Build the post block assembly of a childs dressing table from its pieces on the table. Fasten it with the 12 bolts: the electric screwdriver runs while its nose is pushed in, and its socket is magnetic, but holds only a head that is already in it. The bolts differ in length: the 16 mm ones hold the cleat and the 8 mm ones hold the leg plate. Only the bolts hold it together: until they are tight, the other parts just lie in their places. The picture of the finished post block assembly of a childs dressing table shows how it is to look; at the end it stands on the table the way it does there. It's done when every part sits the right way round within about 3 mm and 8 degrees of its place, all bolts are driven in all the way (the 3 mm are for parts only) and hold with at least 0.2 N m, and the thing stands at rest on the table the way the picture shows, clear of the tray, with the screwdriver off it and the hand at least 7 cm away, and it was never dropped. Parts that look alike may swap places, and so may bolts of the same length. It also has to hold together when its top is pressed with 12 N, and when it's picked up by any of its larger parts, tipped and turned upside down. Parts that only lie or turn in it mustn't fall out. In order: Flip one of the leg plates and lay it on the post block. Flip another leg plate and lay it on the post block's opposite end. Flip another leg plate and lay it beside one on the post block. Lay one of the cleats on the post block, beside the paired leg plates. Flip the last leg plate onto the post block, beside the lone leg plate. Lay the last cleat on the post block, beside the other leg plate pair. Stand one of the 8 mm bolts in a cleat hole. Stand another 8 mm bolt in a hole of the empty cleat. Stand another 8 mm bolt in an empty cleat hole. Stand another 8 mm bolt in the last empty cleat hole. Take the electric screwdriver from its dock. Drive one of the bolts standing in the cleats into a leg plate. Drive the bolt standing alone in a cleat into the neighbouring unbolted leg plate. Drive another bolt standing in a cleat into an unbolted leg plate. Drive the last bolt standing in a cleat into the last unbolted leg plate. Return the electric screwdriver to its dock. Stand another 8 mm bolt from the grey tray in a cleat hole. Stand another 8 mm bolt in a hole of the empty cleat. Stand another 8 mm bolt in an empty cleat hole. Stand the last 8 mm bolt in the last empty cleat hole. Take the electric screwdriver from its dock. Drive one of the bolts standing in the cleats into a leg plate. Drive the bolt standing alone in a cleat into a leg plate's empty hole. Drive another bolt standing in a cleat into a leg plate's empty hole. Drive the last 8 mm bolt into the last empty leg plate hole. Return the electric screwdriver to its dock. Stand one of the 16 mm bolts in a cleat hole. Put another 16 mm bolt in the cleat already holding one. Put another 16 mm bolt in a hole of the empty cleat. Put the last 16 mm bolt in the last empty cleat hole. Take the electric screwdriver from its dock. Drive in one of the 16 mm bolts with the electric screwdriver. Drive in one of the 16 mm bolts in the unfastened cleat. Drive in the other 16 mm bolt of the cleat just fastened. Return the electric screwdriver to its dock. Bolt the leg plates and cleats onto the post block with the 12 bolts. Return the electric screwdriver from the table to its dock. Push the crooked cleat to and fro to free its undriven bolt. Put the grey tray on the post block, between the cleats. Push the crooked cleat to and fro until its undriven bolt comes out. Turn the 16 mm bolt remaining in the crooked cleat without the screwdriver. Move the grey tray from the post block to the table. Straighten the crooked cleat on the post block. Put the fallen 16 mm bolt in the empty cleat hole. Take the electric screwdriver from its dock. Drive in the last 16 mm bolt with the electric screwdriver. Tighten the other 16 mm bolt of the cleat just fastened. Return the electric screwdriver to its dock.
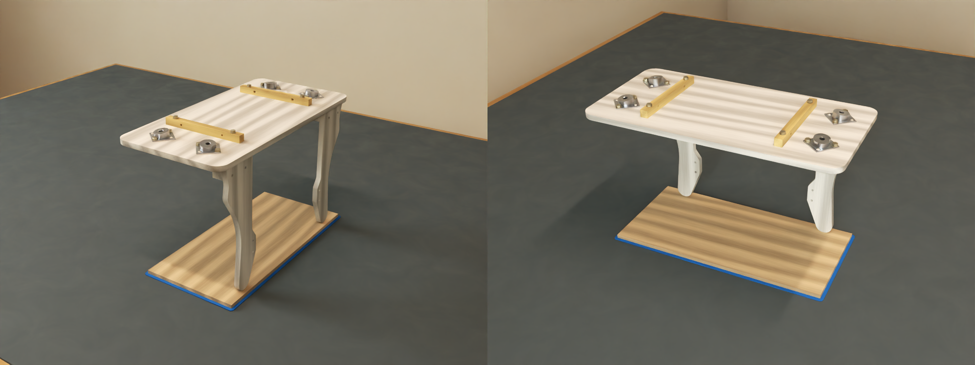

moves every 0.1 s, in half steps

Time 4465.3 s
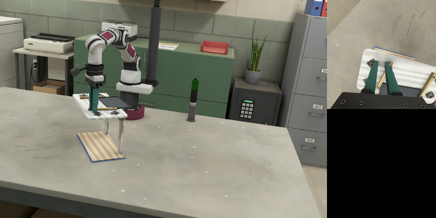C519 R442617576499600501442499582018

hold
hold
hold
hold
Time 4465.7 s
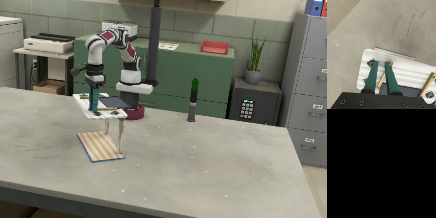C519 R442617576499600501442499582019

hold
hold
hold
hold
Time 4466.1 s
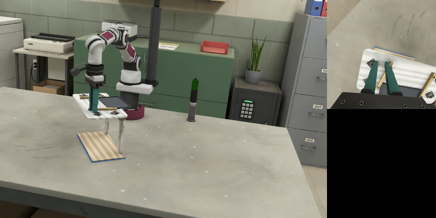C519 R442617576499600501442499582019

hold
hold
hold
hold
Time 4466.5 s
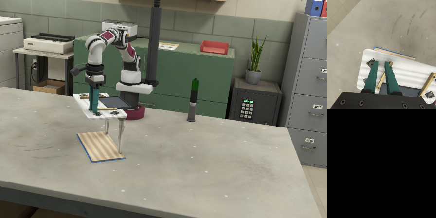C519 R442617576499600501442499582019

hold
hold
hold
hold
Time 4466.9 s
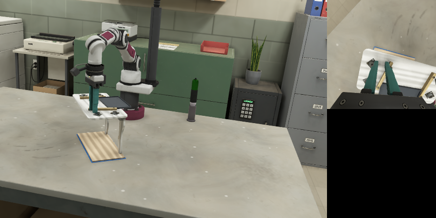C519 R442617576499600501442499582019

hold
hold
hold
hold
